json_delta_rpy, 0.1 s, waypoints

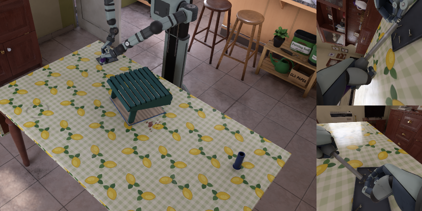R 494 -203 38, 26 62 -74, 71 -65 -29, 0, tips 15 34 90, 16 44 91, 6 38 53, -8 36 47. L 621 -118 61, 44 0 -90, -45 86 -23, 0, tips 29 -52 87, 16 -30 59, 5 -29 58, -8 -26 55. Base. Camera 1823 1338 1449, -58 -44 -69, -65 75 7

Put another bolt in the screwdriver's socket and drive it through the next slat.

{"right": {"position": {"x": 4.5, "y": 3.9, "z": 0.0}, "rotation": {"roll": -0.5, "pitch": -0.9, "yaw": -0.8}, "grip": 0.01, "thumb": {"thumb_x": 2.0, "thumb_y": 13.0, "thumb_z": -7.0}, "index": {"index_x": 3.9, "index_y": -15.9, "index_z": -14.0}, "middle": {"middle_x": 0.0, "middle_y": 0.0, "middle_z": -0.1}, "ring": {"ring_x": -1.0, "ring_y": 0.0, "ring_z": 0.4}}, "left": {"position": {"x": -0.5, "y": 0.4, "z": 1.6}, "rotation": {"roll": 0.0, "pitch": 0.1, "yaw": 0.0}, "thumb": {"thumb_x": -0.1, "thumb_y": -1.6, "thumb_z": -1.2}, "index": {"index_x": 1.1, "index_y": -8.1, "index_z": -11.8}, "middle": {"middle_x": 0.0, "middle_y": -9.2, "middle_z": -9.7}, "ring": {"ring_x": -0.7, "ring_y": -9.2, "ring_z": -11.0}}, "base": {"forward": 0.5, "left": 0.4, "turn_left": 0.0}}
